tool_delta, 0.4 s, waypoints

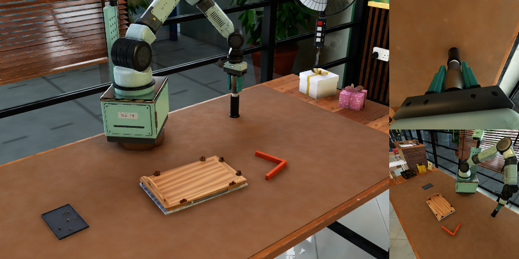R 164 736 1877, 0 100 0, -75 0 66, 37. Camera 875, -1 45 89, 100 2 0

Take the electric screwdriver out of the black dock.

R500500493500500500463
